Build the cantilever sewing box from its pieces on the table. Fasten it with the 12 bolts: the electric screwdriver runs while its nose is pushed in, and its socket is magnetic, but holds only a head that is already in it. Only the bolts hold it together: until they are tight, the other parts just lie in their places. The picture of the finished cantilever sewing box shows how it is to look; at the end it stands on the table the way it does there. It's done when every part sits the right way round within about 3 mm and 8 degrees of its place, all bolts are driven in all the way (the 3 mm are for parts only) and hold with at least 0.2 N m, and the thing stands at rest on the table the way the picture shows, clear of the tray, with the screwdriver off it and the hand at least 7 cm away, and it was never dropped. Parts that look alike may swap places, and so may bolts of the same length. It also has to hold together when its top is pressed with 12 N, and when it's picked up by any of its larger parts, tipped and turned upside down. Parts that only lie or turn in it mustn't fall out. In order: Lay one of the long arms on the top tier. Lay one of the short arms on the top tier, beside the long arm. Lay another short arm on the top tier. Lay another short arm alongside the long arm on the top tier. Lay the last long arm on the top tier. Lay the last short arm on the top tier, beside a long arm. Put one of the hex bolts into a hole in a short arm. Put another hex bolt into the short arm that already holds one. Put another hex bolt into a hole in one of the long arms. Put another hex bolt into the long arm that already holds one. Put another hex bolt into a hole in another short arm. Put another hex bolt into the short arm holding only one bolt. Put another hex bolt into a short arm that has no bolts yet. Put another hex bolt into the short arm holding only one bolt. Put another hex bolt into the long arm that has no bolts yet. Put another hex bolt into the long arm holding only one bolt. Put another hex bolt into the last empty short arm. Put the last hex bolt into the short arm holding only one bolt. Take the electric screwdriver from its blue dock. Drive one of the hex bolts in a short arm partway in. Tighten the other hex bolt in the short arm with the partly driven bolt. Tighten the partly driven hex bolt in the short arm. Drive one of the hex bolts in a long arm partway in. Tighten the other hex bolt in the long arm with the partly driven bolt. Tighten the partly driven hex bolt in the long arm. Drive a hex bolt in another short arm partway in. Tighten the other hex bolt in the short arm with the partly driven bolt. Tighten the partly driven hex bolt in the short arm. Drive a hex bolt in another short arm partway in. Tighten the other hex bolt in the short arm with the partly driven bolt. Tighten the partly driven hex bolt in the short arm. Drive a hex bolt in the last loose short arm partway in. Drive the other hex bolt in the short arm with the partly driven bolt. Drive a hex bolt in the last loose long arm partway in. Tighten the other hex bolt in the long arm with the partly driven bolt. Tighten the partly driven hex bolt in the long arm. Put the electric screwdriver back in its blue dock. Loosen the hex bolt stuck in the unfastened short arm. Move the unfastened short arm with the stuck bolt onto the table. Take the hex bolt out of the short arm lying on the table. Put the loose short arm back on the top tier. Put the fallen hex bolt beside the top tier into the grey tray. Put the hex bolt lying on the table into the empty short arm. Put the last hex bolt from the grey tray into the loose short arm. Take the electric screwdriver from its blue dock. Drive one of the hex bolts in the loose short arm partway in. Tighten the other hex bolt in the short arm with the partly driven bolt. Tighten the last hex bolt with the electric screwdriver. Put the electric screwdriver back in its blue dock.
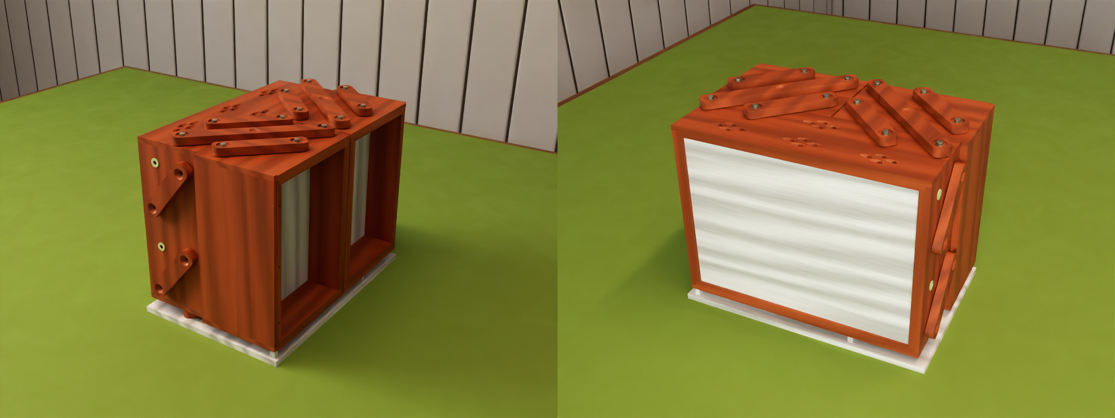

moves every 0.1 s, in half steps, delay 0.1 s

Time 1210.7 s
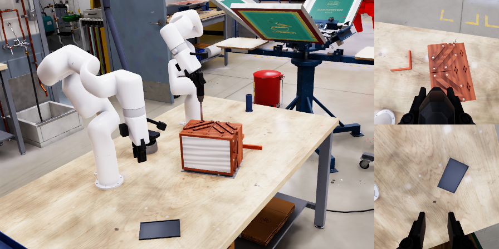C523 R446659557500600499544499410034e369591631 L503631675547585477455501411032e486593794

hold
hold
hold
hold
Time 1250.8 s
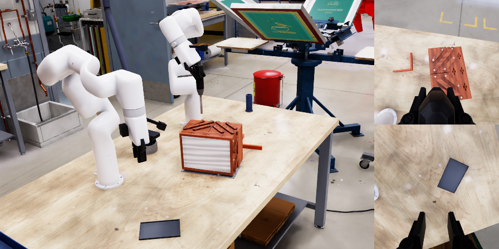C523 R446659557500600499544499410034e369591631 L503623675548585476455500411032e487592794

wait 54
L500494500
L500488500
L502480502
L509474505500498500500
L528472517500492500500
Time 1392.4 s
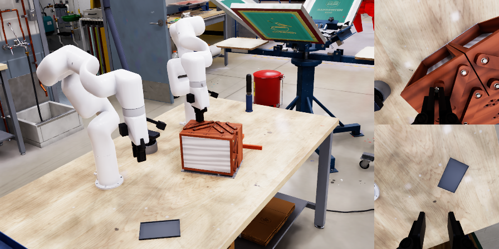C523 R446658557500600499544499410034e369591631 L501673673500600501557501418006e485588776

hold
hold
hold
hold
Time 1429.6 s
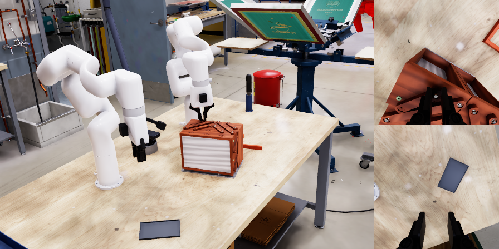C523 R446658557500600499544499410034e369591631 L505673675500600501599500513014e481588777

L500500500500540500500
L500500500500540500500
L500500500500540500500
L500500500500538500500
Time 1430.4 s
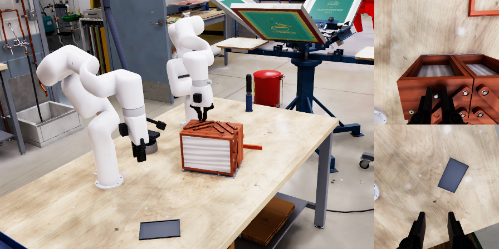C523 R446658557500600499544499410034e369591631 L504673675500600501590500457014e484588778

L502500500500540500500
L500500500500538500500
L500500500500538500500
L500500500500536500500
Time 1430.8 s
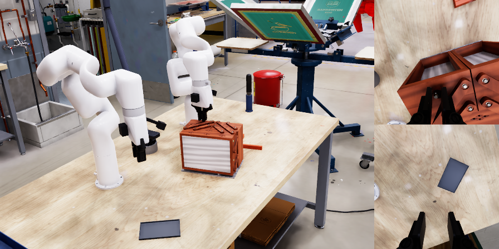C523 R446658557500600499544499410034e369591631 L505673675500600500575500434014e485588778

L498500500500530500500
L500500500500520500500
hold
hold
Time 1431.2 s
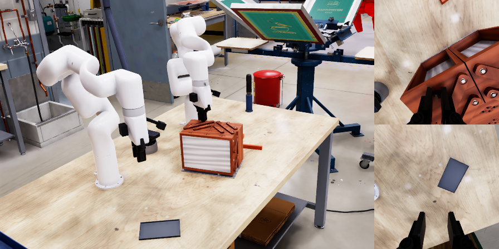C523 R446658557500600499544499410034e369591631 L504673675501600500559500419014e486588778

hold
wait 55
L500500500500502500500
L500500500500510500500
L500498500500518500500
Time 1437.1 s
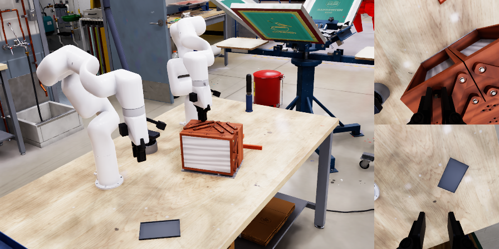C523 R446658557500600499544499410034e369591631 L504673675501600500558500418014e486588778

L500498500500528500500
L500500500500534500500
L500500500500538500500
L500502500500540500500
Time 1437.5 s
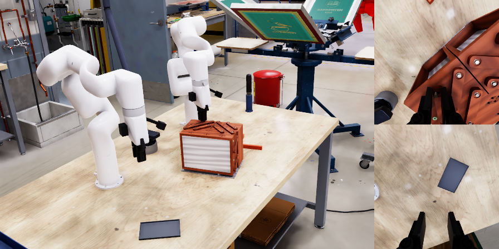C523 R446658557500600499544499410034e369591631 L504673675501600500540500408014e487588779

L500500500500540500500
L500500500500538500500
L500500500500538500500
L500500500500538500500
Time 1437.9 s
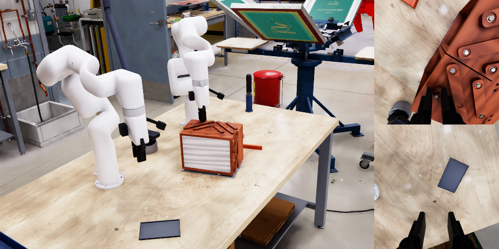C523 R446658557500600499544499410034e369591631 L504673675501600500513500401014e488588779

L500500500500538500500
L500500500500538500500
L500500500500540500500
L500500500500538500500
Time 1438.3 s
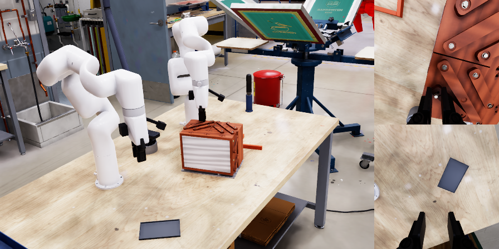C523 R446658557500600499544499410034e369591631 L504673675500600499486500401014e489588779

L498500500500540500500
L500500500500538500500
L500500500500538500500
L500500500500538500500
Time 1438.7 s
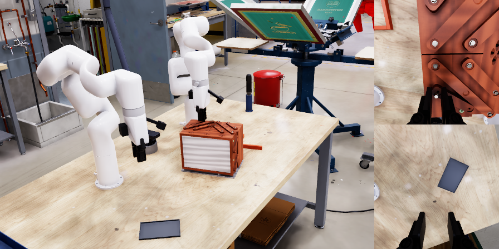C523 R446658557500600499544499410034e369591631 L504673675500600499458499409014e490588779

L500500500500538500500
L500500500500538500500
L500500500500538500500
L500500500500536500500
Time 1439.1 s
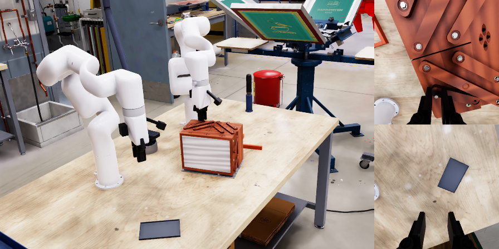C523 R446658557500600499544499410034e369591631 L504673675500600499435499424014e491588780

L500500500500528500500
L500500502500520500500
L500500500500512500500
L500500500
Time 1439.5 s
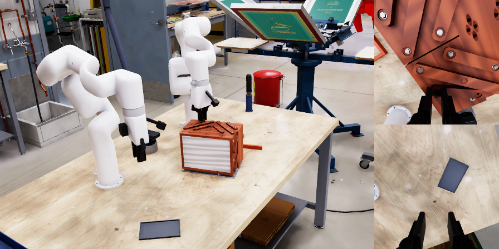C523 R446658557500600499544499410034e369591631 L504673676500600499422499437014e492588780

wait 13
L500500502
L500500502500500500486
hold
hold
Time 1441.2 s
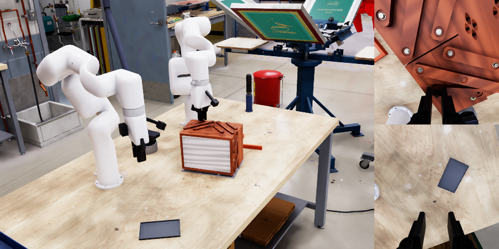C523 R446658557500600499544499410034e369591631 L504673676500600499422499438014e492588780

hold
hold
hold
L500500500
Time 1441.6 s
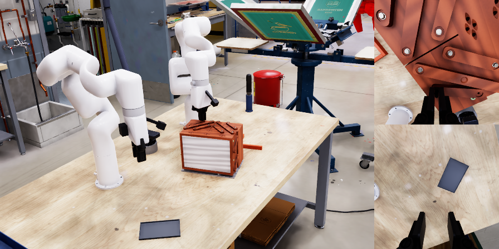C523 R446658557500600499544499410034e369591631 L504673676500600499422499438006e492588780

hold
hold
hold
hold
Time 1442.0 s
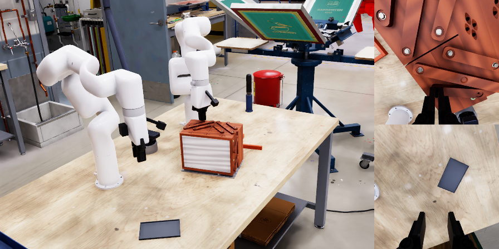C523 R446658557500600499544499410034e369591631 L504673676500600499422499438005e492588780

hold
hold
hold
L500500500500492500500
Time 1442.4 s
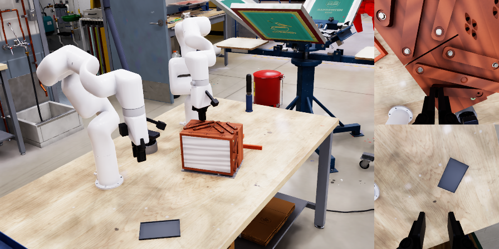C523 R446658557500600499544499410034e369591631 L504673676500600499422499438005e492588780

L500500500500484500500
L500500500500480500500
L500500500500478500500
L500500500500472500500
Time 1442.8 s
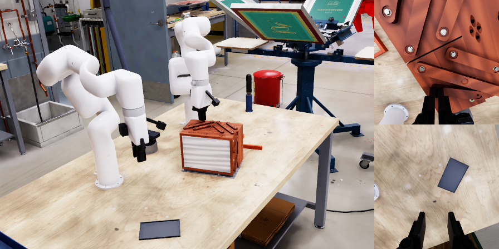C523 R446658557500600499544499410034e369591631 L504673676500600499427499432005e492588780

L500500500500464500500
L500502500500460500500
L500502500500458500500
L500502500500458500500
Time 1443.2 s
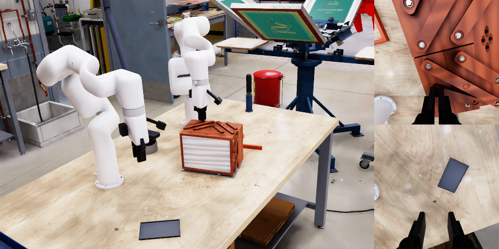C523 R446658557500600499544499410034e369591631 L504672676500600499445499417005e491588780

L500502500500458500500
L500502502500460500500
L500502502500460500500
L500502502500460500500
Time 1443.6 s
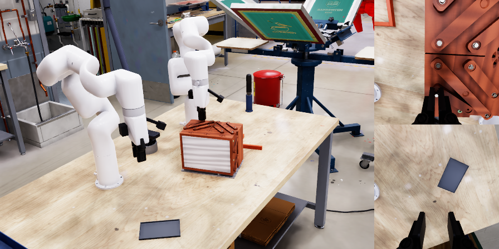C523 R446658557500600499544499410034e369591631 L504672675501600499471499404005e489588780

L500500500500460500500
L500500500500460500500
L500500500500460500500
L500500500500460500500
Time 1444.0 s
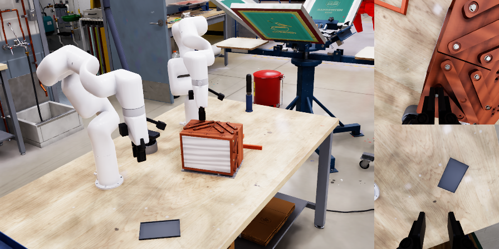C523 R446658557500600499544499410034e369591631 L504672675501600499500499400005e488588780

L500500500500460500500
L500500500500460500500
L500500500500458502500
L500500500500460502500
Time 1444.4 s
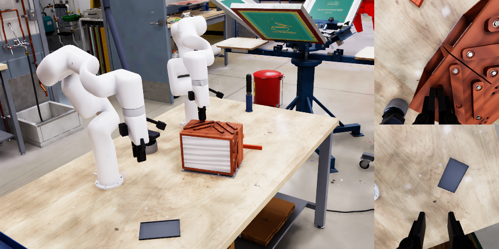C523 R446658557500600499544499410034e369591631 L504672675501600500528499404005e487588779

L500500500500460500500
L500500500500460500500
L502498500500458500500
L502498500500460500500
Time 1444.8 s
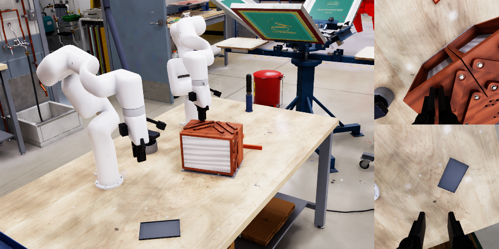C523 R446658557500600499544499410034e369591631 L504672675501600500554500416005e486588779

L500498500500460500500
L500498500500460500500
L500498500500460500500
L500498500500460500500
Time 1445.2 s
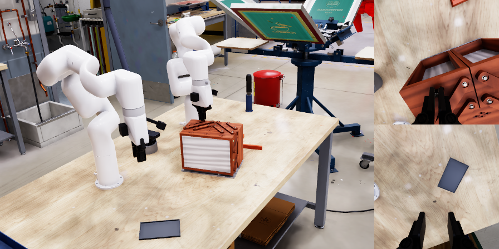C523 R446658557500600499544499410034e369591631 L504672675500600501576500435005e485588778

L500498500500460502500
L500498498500460500500
L500498498500460500500
L500498500500460500500
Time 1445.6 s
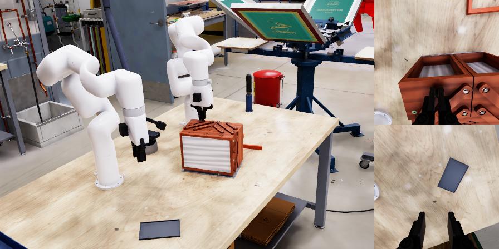C523 R446658557500600499544499410034e369591631 L504672675499600501591501459005e484588778

L500498500498460500500
L500498500500460500500
L500498500500460500500
L500498500500458502500
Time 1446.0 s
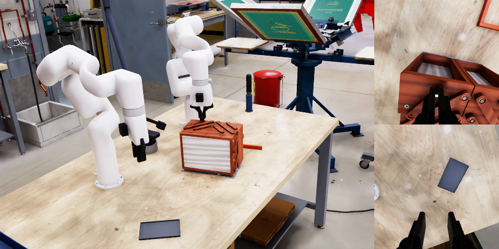C523 R446658557500600499544499410034e369591631 L504672675499600501599501486005e482588777

L500498500500458502500
L500498500500460500500
L500500500500462500500
L500504502500460500500
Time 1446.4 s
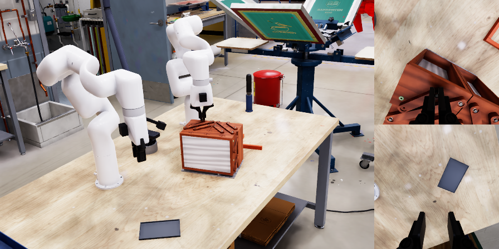C523 R446658557500600499544499410034e369591631 L505672675498600500599502516001e481588777

L502504502502460502500
L500500500500460502500
L500498500500460502500
L500500500500506500500
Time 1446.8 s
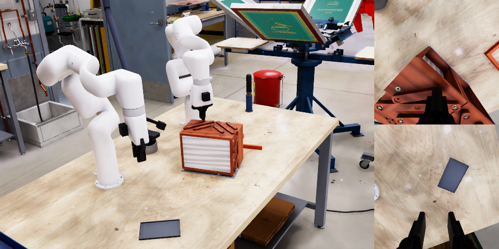C523 R446658557500600499544499410034e369591631 L505672676497600500590502543000e480588777

hold
hold
hold
hold
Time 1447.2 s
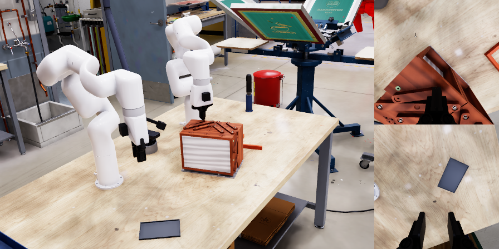C523 R446658557500600499544499410034e369591631 L505672676497600500591502541000e480588777

hold
hold
hold
hold
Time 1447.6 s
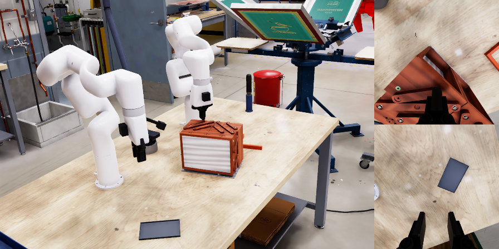C523 R446658557500600499544499410034e369591631 L505672676497600500591502541000e480588777

hold
hold
hold
hold
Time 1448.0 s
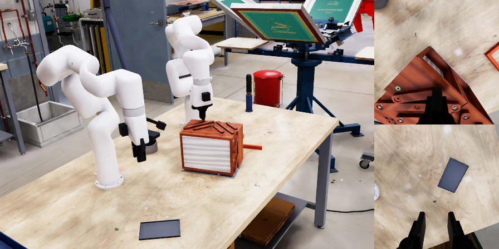C523 R446658557500600499544499410034e369591631 L505672676497600500591502541000e480588777

hold
hold
hold
L500498500
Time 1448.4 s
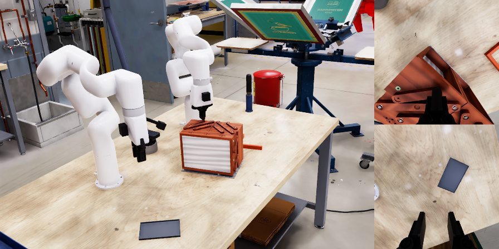C523 R446658557500600499544499410034e369591631 L505672676497600500591502541000e480588777

hold
hold
hold
hold
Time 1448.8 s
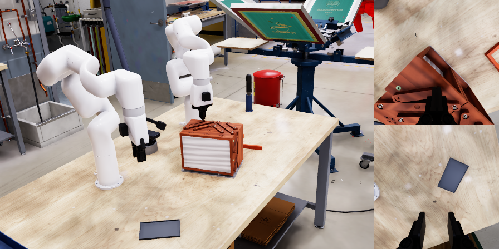C523 R446658557500600499544499410034e369591631 L505671676497600500591502541000e480588777

hold
hold
hold
hold
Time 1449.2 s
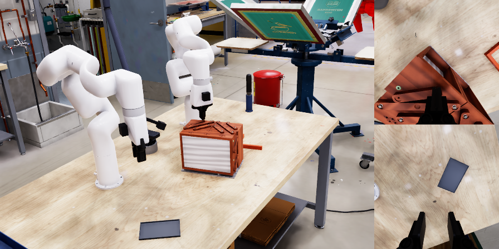C523 R446658557500600499544499410034e369591631 L505671676497600500591502541000e480588777

hold
hold
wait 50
L500502500
L500504500
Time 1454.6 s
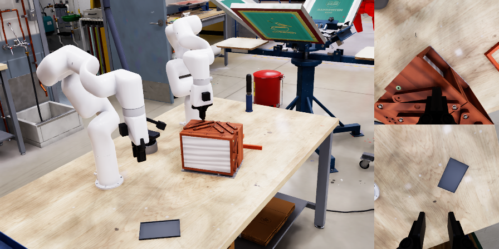C523 R446658557500600499544499410034e369591631 L505671676497600500591502541000e480588777

hold
L500500500
hold
hold
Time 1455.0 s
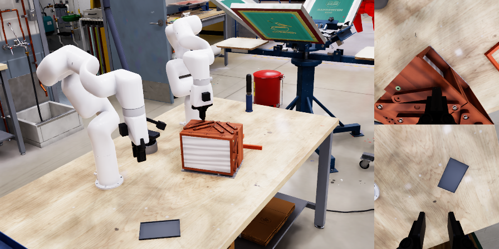C523 R446658557500600499544499410034e369591631 L505672676497600501591502541000e480588777

hold
hold
hold
hold
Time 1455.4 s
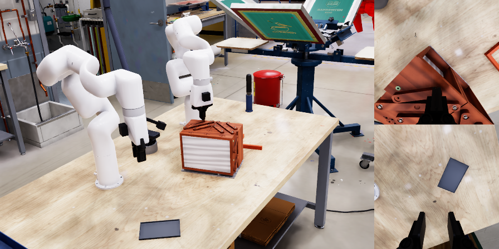C523 R446658557500600499544499410034e369591631 L505672676497600501591502541000e480588777

hold
L500498500
hold
L500496500
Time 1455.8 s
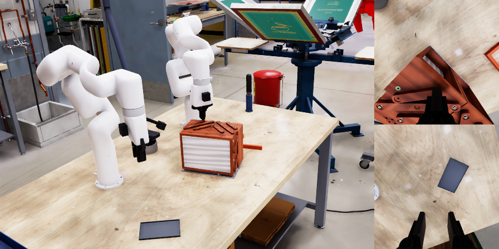C523 R446658557500600499544499410034e369591631 L505672676497600501591502541000e480588777

L500498500500500500514
hold
L500500500
hold
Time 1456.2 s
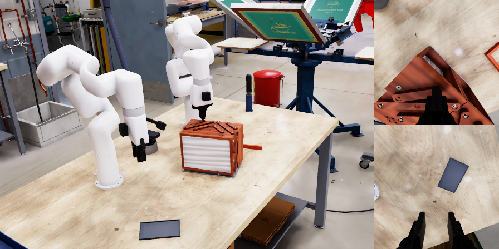C523 R446658557500600499544499410034e369591631 L505671676497600500591502541001e480588777

hold
hold
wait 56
L500500500500504500500
L500500500500512500500
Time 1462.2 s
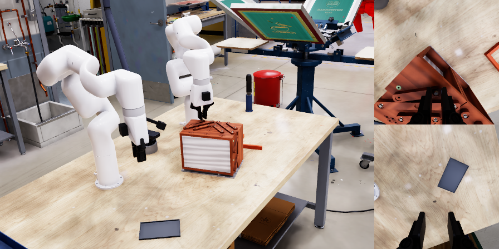C523 R446658557500600499544499410034e369591631 L505671676497600501591502541014e480588777

L500500500500522500500
L500500500500530500500
L500500500500536500500
L500502500500540500500
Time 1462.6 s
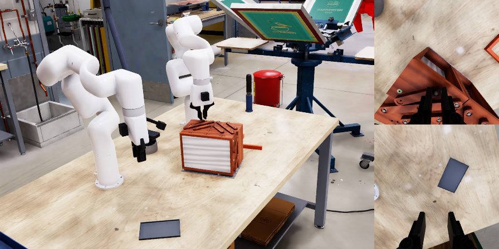C523 R446658557500600499544499410034e369591631 L505671676497600501596502527014e481588777

L500502500500542500500
L500502500500540500500
L502500500500540500500
L500500500500540500500
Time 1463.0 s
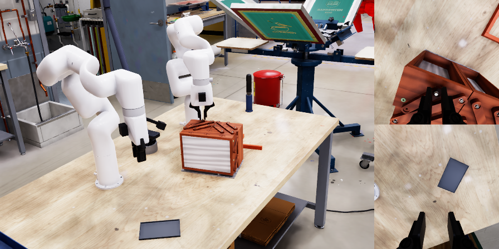C523 R446658557500600499544499410034e369591631 L505672675498600501600502499014e482588777

L498500500500540500500
L500500500500540500500
L500500500500540500500
L500500500498540500500
